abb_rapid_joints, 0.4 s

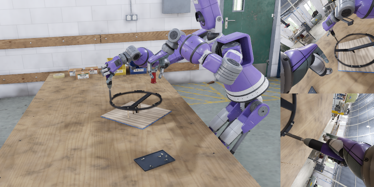R joints 98 3 -48 66 17 -51 -46, 774 33 264, 86 -32 -39, 33 94 -5, 0, tips 66 95 79, 21 39 86, 5 32 74, -11 25 56. L joints 106 65 -49 121 76 -86 35, 493 229 281, 0 0 -100, -96 28 0, 11, tips 15 -28 125, 15 -65 125, 7 -43 74, -10 -40 66. Torso joints 364. Base. Camera 753 1546 646, -13 -94 -32, -99 15 -4
T_ROB_R: MoveAbsJ [98.5,2.6,-48.0,66.0,16.8,-50.7,-46.0], vmax, fine, tool0;
T_ROB_R: g_MoveTo 0.0;
T_ROB_R: Set_thumb [66.0,95.4,78.8];
T_ROB_R: Set_index [20.9,39.4,86.1];
T_ROB_R: Set_middle [5.0,31.6,74.3];
T_ROB_R: Set_ring [-11.3,24.6,56.0];
T_ROB_L: MoveAbsJ [105.9,65.4,-49.3,121.0,76.2,-86.4,34.9], vmax, fine, tool0;
T_ROB_L: g_MoveTo 11.1;
T_ROB_L: Set_thumb [15.4,-28.3,124.5];
T_ROB_L: Set_index [15.3,-65.4,125.2];
T_ROB_L: Set_middle [6.6,-43.2,74.0];
T_ROB_L: Set_ring [-10.3,-40.5,65.5];
Set_torso [363.9];
Set_base [0.0,0.0,0.0];

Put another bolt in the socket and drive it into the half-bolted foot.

T_ROB_R: MoveAbsJ [98.6,2.9,-47.8,66.5,17.3,-51.2,-46.1], vmax, fine, tool0;
T_ROB_R: Set_thumb [64.0,95.7,79.8];
T_ROB_R: Set_index [21.1,39.1,78.6];
T_ROB_R: Set_middle [5.5,34.4,65.8];
T_ROB_R: Set_ring [-11.0,28.8,50.6];
T_ROB_L: MoveAbsJ [105.9,65.4,-49.3,121.1,76.3,-86.4,34.9], vmax, fine, tool0;
T_ROB_L: g_MoveTo 10.9;
T_ROB_L: Set_thumb [15.5,-28.1,124.6];
T_ROB_L: Set_index [15.0,-64.9,124.7];
T_ROB_L: Set_middle [6.6,-43.3,74.2];
T_ROB_L: Set_ring [-10.3,-40.4,65.6];
Set_base [-0.1,0.1,0.0];
